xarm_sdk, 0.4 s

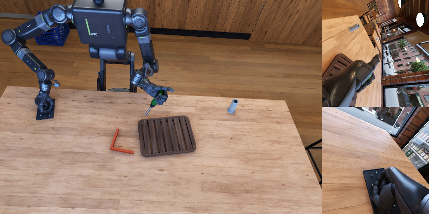R 420 -299 756, 10 18 -98, 88 -48 0, 0, tips 18 40 104, 19 54 105, 7 43 69, -10 41 61, -21 39 55. L 502 372 1002, 97 20 17, 13 -93 34, 0, tips 66 -94 79, 22 -40 75, 5 -37 73, -11 -32 69, -28 -42 74. Base. Camera 1212 330 1881, -61 3 -79, -2 100 6
right.set_servo_cartesian([419.7, -299.1, 756.3, -179.9, -11.7, 61.4])
right.set_gripper_position(0)
right.move_thumb(17.8, 40.2, 103.6)
right.move_index(19.1, 54.3, 105.3)
right.move_middle(6.7, 43.4, 69.3)
right.move_ring(-9.6, 40.5, 61.4)
right.move_little(-20.5, 39.2, 55.3)
left.set_servo_cartesian([502.3, 372.1, 1001.8, 64.2, -67.5, 125.9])
left.set_gripper_position(0)
left.move_thumb(66.4, -94.0, 79.1)
left.move_index(21.6, -40.0, 74.7)
left.move_middle(4.7, -37.0, 73.1)
left.move_ring(-10.9, -31.9, 68.8)
left.move_little(-28.2, -41.7, 74.4)
base.move(0.0, 0.0, 0.0)

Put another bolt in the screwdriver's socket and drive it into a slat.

right.set_servo_cartesian([420.4, -299.1, 757.7, -180.0, -11.7, 61.4])
right.move_thumb(17.8, 43.4, 102.9)
right.move_index(20.1, 49.9, 105.1)
right.move_middle(6.8, 43.5, 64.4)
right.move_ring(-9.5, 41.4, 57.0)
right.move_little(-20.8, 40.2, 52.1)
left.set_servo_cartesian([502.1, 372.3, 1002.2, 64.8, -67.5, 125.3])
left.move_thumb(64.0, -95.2, 79.3)
left.move_index(22.0, -41.3, 69.0)
left.move_middle(4.7, -39.1, 67.2)
left.move_ring(-11.0, -33.5, 63.8)
left.move_little(-28.2, -41.7, 73.2)
base.move(0.1, 0.0, 0.0)
